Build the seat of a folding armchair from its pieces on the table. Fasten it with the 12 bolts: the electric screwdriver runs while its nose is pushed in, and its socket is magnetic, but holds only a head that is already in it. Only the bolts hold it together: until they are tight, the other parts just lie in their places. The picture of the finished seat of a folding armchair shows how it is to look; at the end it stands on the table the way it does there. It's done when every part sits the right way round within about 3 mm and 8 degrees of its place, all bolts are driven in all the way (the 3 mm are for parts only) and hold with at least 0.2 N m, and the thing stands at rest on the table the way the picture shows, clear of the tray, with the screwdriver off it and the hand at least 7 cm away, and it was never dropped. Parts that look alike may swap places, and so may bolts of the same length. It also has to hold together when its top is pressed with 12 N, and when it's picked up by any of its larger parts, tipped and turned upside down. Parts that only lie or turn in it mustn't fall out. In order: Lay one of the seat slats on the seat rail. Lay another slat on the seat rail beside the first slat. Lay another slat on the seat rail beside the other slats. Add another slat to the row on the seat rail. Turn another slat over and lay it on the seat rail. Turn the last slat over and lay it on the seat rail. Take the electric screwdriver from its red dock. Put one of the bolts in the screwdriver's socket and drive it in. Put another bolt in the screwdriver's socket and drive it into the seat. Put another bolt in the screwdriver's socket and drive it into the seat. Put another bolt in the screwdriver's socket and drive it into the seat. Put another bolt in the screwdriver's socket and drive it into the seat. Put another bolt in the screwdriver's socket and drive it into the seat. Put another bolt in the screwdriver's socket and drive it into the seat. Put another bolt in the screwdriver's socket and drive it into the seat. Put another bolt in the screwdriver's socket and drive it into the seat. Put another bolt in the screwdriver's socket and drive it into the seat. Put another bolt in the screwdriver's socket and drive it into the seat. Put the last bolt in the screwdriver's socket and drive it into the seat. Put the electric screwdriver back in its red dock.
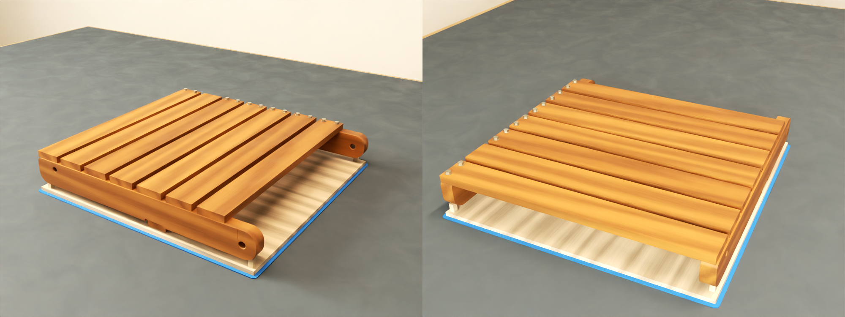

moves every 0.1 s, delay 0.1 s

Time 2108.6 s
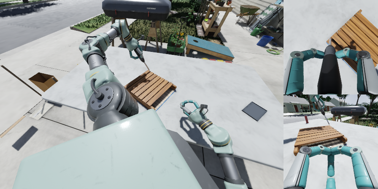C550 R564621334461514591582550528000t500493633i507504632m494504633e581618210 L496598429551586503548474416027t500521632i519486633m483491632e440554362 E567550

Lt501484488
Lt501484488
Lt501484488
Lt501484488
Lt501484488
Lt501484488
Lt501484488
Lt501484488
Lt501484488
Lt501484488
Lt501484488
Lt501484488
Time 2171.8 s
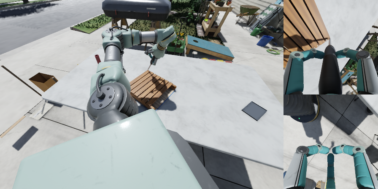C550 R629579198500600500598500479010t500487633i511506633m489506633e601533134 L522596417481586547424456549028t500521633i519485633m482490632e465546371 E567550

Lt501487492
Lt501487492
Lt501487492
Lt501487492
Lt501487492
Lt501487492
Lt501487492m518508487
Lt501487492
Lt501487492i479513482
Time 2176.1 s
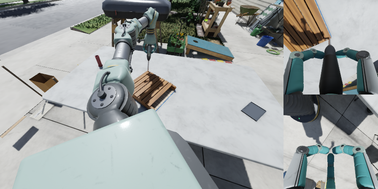C550 R629581198500600500598500479010t500487633i511506633m489506633e601534133 L514594436501600502420499559028t500521633i519485632m482490632e480542373 E567550

L499500498497500501500t501486491i478514482
L500500498497501501500t501486491
L500501498t501487492
L498501497t501486492
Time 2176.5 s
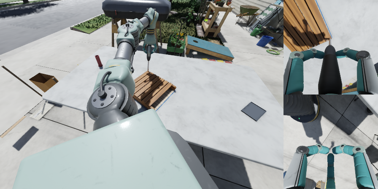C550 R629581198500600500598500479010t500487633i511506633m489506633e601534133 L515595436500600499420500560028t500521633i519486633m483490632e484542373 E567550

L499497497t501486492i477514481m518509487
L498497498t501486491i477515480m518509486
Lt501486491
Lt501486491
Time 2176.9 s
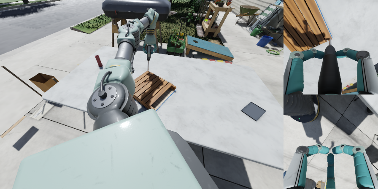C550 R629581198500600500598500479010t500487633i511506633m489506633e601534134 L514595436500600499420500560028t500521633i519486633m483490632e484542373 E567550

Lt501486491i477514481
Lt501486491
Lt501486491
Lt501486491
Lt501486491
Lt501486491
Lt501486491
Lt501486491
Lt501486491
Lt501486491
Lt501486491
Lt501486491m518509487
Lt501486491
Lt501486491
Lt501486491
Lt501486491
Lt501486491
Lt501486491
Lt501486491
Lt501486491
Lt501486491
Lt501486491
Lt501486491
Lt501489494i482511487m514507491
L499498497t500496498i493504496m505503497
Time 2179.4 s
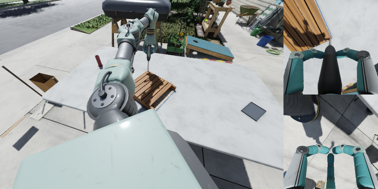C550 R629581198500600500598500479010t500487633i511506633m489506633e601534133 L514595436500600499420500560028t500521633i519486633m483490632e484542373 E567550

Lt500501500i501500500m499500500
Lt500502500i502499500m498499500
Lt500502500
hold
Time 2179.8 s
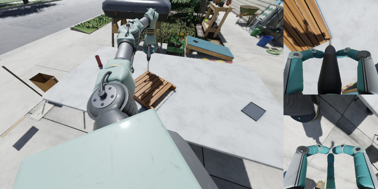C550 R629581198500600500598500479010t500487633i511506633m489506633e601534134 L514595436500600499420500560032t500523633i521484633m481489632e484542373 E567550

hold
hold
hold
hold
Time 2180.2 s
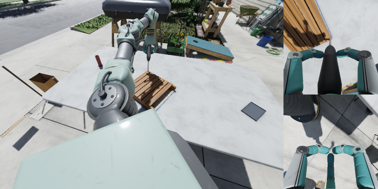C550 R629581198500600500598500479010t500487633i511506633m489506633e601534134 L514595436500600499420500560033t500524633i521484633m480489632e484542373 E567550

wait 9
L499499498
L499500498
L499501498
L500501498
L500501497
L500501498
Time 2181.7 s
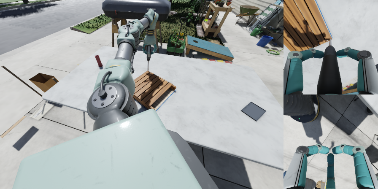C550 R629581198500600500598500479010t500487633i511506633m489506633e601534134 L514596436500600499420500560033t500524633i521484633m480489632e484542373 E567550

L500501498
L500501498
L500501498
hold
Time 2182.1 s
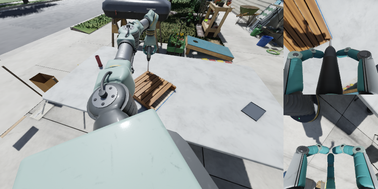C550 R629581198500600500598500479010t500487633i511506633m489506633e601534134 L515597436500600499420500560033t500524633i521484633m480489632e484543373 E567550

L499498498
hold
hold
hold
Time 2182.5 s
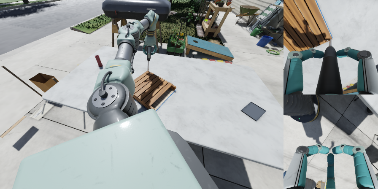C550 R629581198500600500598500479010t500487633i511506633m489506633e601534134 L515597436500600499420500560033t500524633i521484633m480489632e484543373 E567550

hold
hold
hold
hold
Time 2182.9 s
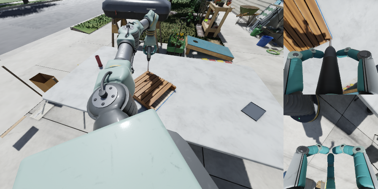C550 R629581198500600500598500479010t500487633i511506633m489506633e601534134 L515597436500600499420500560033t500524633i521484633m480489632e484543373 E567550

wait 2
Lt500496500i498504500m503501501
Lt500494500i497505500m504502501
Lt500499499i501503499m502501500
Lt500494495i492506494m508505494
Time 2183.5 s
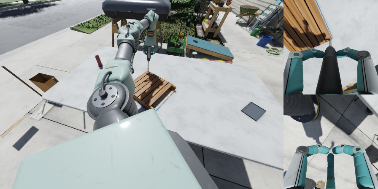C550 R629581198500600500598500479010t500487633i511506633m489506633e601534134 L515597436500600499420500560031t500523633i521486633m481489633e484543373 E567550

Lt500487491i483511487m516510487
Lt500482488i476514482m521513482
Li477513483m520512483
hold
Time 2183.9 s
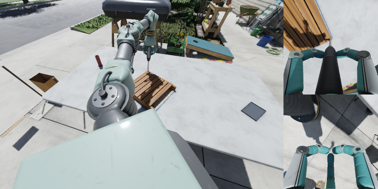C550 R629581198500600500598500479010t500487633i511506633m489506633e601534134 L514597436500600499420500560028t500522632i520487632m483490632e484543373 E567550

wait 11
Li477513483
hold
Lm520513483
hold
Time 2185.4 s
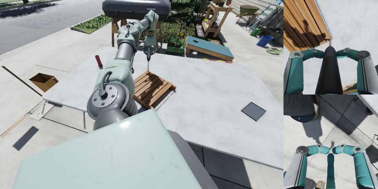C550 R629581198500600500598500479010t500487633i511506633m489506633e601534134 L515597436499600499420500560028t500522632i520487632m483490632e484543373 E567550

hold
hold
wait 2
Li477512483
hold
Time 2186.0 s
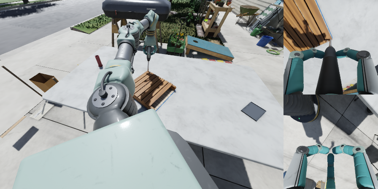C550 R629581198500600500598500479010t500487633i511506633m489506633e601534134 L515597436499600499420500560028t500522632i520487632m483490632e484543373 E567550

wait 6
Lt500484490i479511485m519511485
L499500499t500493496i490506494m509506494
L499503499t500499500i499500500m501501500
L499506498
L499507499t500499500i499501500
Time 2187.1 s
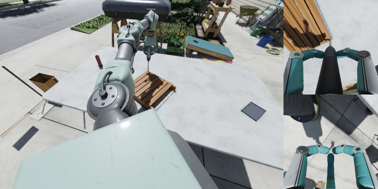C550 R629581198500600500598500479010t500487633i511506633m489506633e601534134 L515598436500600499420500560029t500522633i520486632m482490632e484543373 E567550

L499509499t500500499i501502500m500499500
L499510500t500497499i498503499m503501499
L498512500t500495498i494504497m506503497
L497513500t500493497i492505496m508504496
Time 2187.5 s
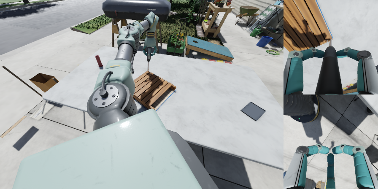C550 R629581198500600500598500479010t500487633i511506633m489506633e602534135 L515599436500600499420500560030t500523632i522487633m482490632e484544374 E567550

L497514501t500497499i497502499m503502499
L497515501t500500501i500500501m499500500
L497516502t500500501
L497517502i499501500m501500500
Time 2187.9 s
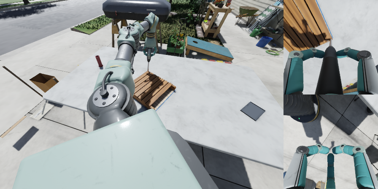C550 R629581199500600501598500479010t500487633i511506633m489506633e602534136 L515599437500600500420500560030t500523632i521487632m482491632e484545375 E567550

Lt500492496i490507494m510505494
Lt500486492i481512487m518510488
L495517503t500482488i477514482m522512482
Lt500482489
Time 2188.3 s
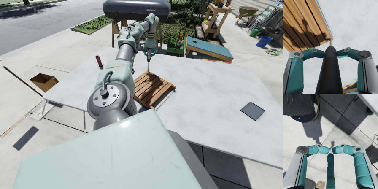C550 R629581199500600501598500479010t500487633i511506633m489506633e602534136 L516599437500600500420500560028t500524632i520488632m484491631e485545375 E567550

L495518502m521511483
hold
hold
hold
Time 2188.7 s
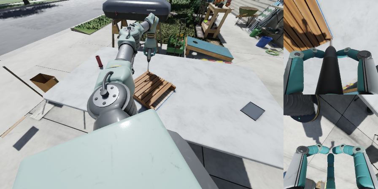C550 R629581199500600501598500479010t500487633i511506633m489506633e602534136 L516600437500600500420500560028t500523632i520488632m484491631e484545375 E567550

hold
hold
hold
hold
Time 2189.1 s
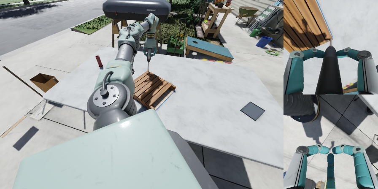C550 R629581199500600501598500479010t500487633i511506633m489506633e602534136 L516600437500600500420500560028t500523632i520488632m484491631e484545375 E567550

L496518502
hold
hold
hold
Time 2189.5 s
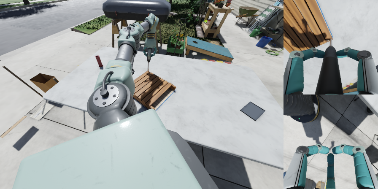C550 R629581199500600501598500479010t500487633i511506633m489506633e602534136 L516600437500600500420500560028t500523632i520488632m484491631e484545375 E567550

hold
hold
hold
L496518502
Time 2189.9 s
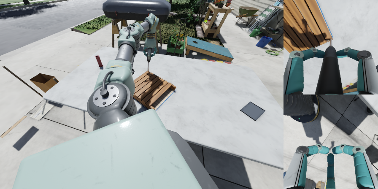C550 R630581199500600501598500479010t500487633i511506633m489506633e602534136 L516600437500600500420500560028t500523632i520488632m484491631e484545375 E567550

hold
hold
hold
hold
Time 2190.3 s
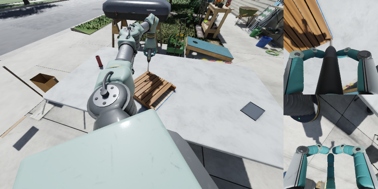C550 R630581199500600501598500479010t500487633i511506633m489506633e602534136 L516600437500600500420500560028t500523632i520488632m484491631e485545375 E567550

hold
hold
L496518502
hold
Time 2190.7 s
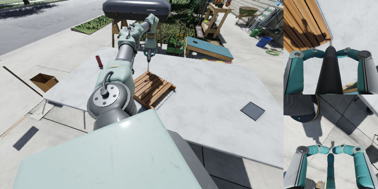C550 R630581199500600501598500479010t500487633i511506633m489506633e602534136 L516600437500600500420500560028t500523632i520488632m484491631e484545375 E567550

hold
hold
hold
hold
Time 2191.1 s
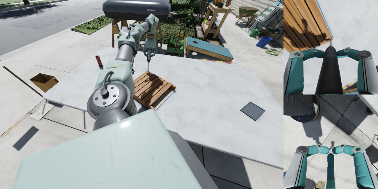C550 R630581199500600501598500479010t500487633i511506633m489506633e602534136 L516600437500600500420500560028t500523632i520488632m484491631e485545375 E567550

hold
L496518502
hold
hold
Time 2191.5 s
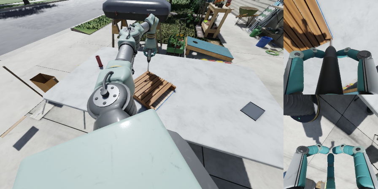C550 R630581199500600501598500479010t500487633i511506633m489506633e602534136 L516601437500600500420500560028t500523632i520488632m484491631e485545375 E567550

hold
hold
hold
hold
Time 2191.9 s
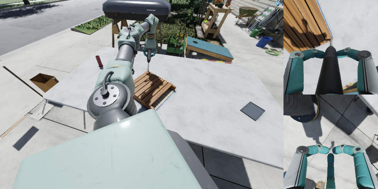C550 R630581199500600501598500479010t500487633i511506633m489506633e602534136 L516601437500600500420500560028t500523632i520487632m483492631e485545375 E567550

hold
hold
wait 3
Le499514500
Re500501499
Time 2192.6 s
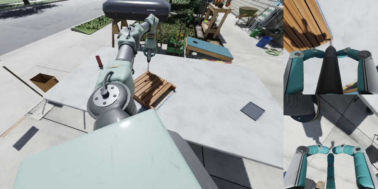C550 R630581199500600501598500479010t500487633i511506633m489506633e602534136 L516601437500600500420500560028t500523632i520487632m483492631e485545375 E567550

Le499512500
Re500496499
Lm521511483e500510500
Re500496499
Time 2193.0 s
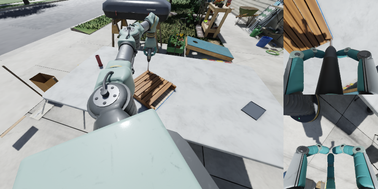C550 R629580199500600501598500479010t500487633i511506633m489506633e602534137 L516599437500600500420500560028t500523633i520487632m483492631e485546375 E567550

Le499510500
Re500497499
Le499511501
hold
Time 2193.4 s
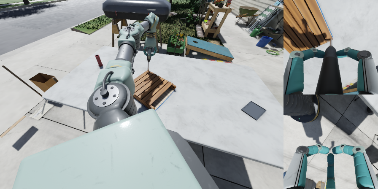C550 R629580199500600501598500479010t500487633i511506633m489506633e602534137 L516599437500600500420500560028t500523633i520488632m483492631e485545375 E567550

hold
hold
hold
hold
hold
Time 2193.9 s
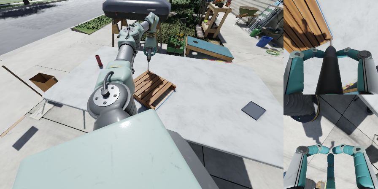C550 R630579199500600501598500479010t500487633i511506633m489506633e602533137 L516599437500600500420500560028t500523633i520488632m484492631e485545375 E567550

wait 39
L495517503t500483489i479513484m520510484
L495509503t500487492i484510488m516508489
L495499503t500491495i489507493m511505493
L496492503t500497498i495503498m505502498
L497486501t500501500i500501500m500501500
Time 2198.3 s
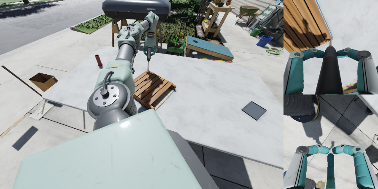C550 R629579199500600500598500479010t500487633i511506633m489506633e602533135 L515598437500600499420501560028t500523633i521487633m484491632e484545374 E567550

L497487499i500501500m499501500
L498488497i499501499
hold
Lm501500499
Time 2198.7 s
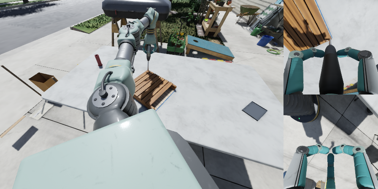C550 R629579198500600500598500479010t500487633i511506633m489506633e601533134 L514594436500600499420501560031t500525633i522487634m482491633e485543373 E567550

Lt500499499m502500498
Lt500492496i491506494m509503495
Lt500486493i483511488m517508489
Lt500481489i476515481m523512482
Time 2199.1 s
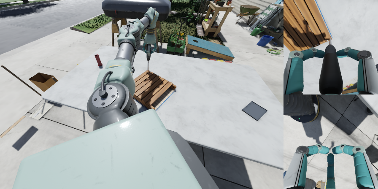C550 R629579198500600500598500479010t500487633i511506633m489506633e601533134 L514594436500600499420500560030t500524633i521487633m483491632e485542373 E567550

hold
L500496498m521513482
L500494498
L500490497
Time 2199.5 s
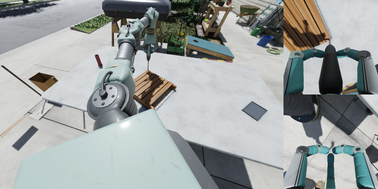C550 R629579198500600500598500479010t500487633i511506633m489506633e601533134 L514594437499600499420500560028t500523633i521487633m484491632e485542373 E567550

L500482497i477514482m520512483
L500475497t500483489
L499472498i478513483m520512484
L499478498t500484489m519512484
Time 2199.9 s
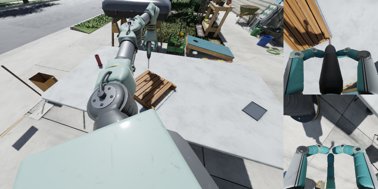C550 R629579198500600500598500479010t500487633i511506633m489506633e601533133 L515589436500600499420501560028t500523633i521487633m484491632e487540372 E567550

L499491498
L499500498
Lt500484490m519512485
L499499497
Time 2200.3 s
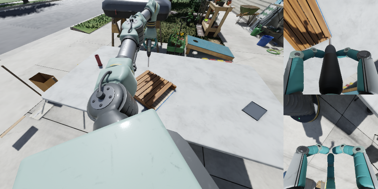C550 R629579198500600500598500479010t500487633i511506633m489506633e601533134 L515586437500600499420500560028t500523633i521487633m484491632e489537372 E567550

hold
Li479513484
hold
Li479512484
Lm518512485
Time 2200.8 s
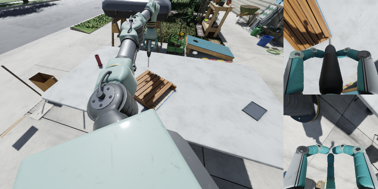C550 R629579198500600500598500479010t500487633i511506633m489506633e601533134 L515586437500600499420500560028t500523633i521487633m484491632e489538372 E567550

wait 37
Lt500484489
hold
hold
hold
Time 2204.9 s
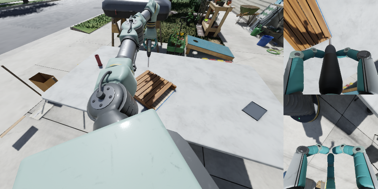C550 R629579198500600500598500479010t500487633i511506633m489506633e601533134 L515586437500600499420500560028t500523633i520487633m484491632e489538372 E567550

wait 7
Li479512484m518513485
hold
hold
hold
hold
hold
Li479512485
